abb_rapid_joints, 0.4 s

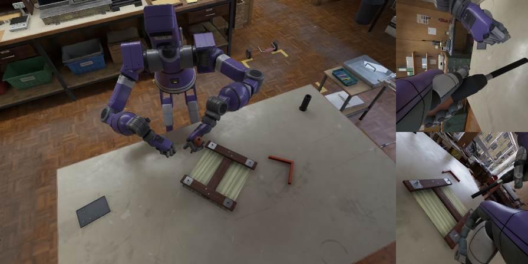R joints 76 34 -39 107 65 -74 -23, 540 -64 155, 21 4 -98, 36 93 11, 0, tips 18 39 105, 19 55 107, 6 44 64, -10 42 57. L joints 117 43 -75 97 75 -45 -43, 657 82 302, 74 4 -67, -9 99 -5, 0, tips 66 -95 79, 21 -30 73, 5 -26 65, -11 -25 60. Torso joints 381. Base. Camera 1161 64 1119, -61 3 -79, 11 99 -5
T_ROB_R: MoveAbsJ [75.9,34.2,-38.5,107.2,65.2,-74.0,-22.7], vmax, fine, tool0;
T_ROB_R: g_MoveTo 0.0;
T_ROB_R: Set_thumb [18.2,38.6,105.5];
T_ROB_R: Set_index [19.3,54.6,107.4];
T_ROB_R: Set_middle [6.0,44.4,63.8];
T_ROB_R: Set_ring [-9.7,42.0,56.7];
T_ROB_L: MoveAbsJ [116.7,43.3,-75.1,96.7,74.7,-45.0,-42.7], vmax, fine, tool0;
T_ROB_L: g_MoveTo 0.0;
T_ROB_L: Set_thumb [65.5,-95.4,78.9];
T_ROB_L: Set_index [21.4,-29.5,72.7];
T_ROB_L: Set_middle [5.3,-25.7,65.3];
T_ROB_L: Set_ring [-10.8,-24.8,59.9];
Set_torso [381.2];
Set_base [0.0,0.0,0.0];

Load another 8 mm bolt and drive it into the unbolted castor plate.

T_ROB_R: MoveAbsJ [74.3,35.1,-36.8,104.2,76.6,-70.1,-44.9], vmax, fine, tool0;
T_ROB_R: Set_thumb [17.4,39.7,105.5];
T_ROB_R: Set_index [19.9,51.0,105.2];
T_ROB_R: Set_middle [6.0,44.5,63.8];
T_ROB_R: Set_ring [-9.7,41.2,57.3];
T_ROB_L: MoveAbsJ [116.0,35.5,-72.7,85.8,86.6,-46.1,-53.6], vmax, fine, tool0;
T_ROB_L: Set_thumb [64.3,-96.3,79.8];
T_ROB_L: Set_index [21.4,-29.6,68.6];
T_ROB_L: Set_middle [5.7,-28.9,60.6];
T_ROB_L: Set_ring [-10.8,-28.0,55.3];
Set_base [0.0,-0.1,0.0];
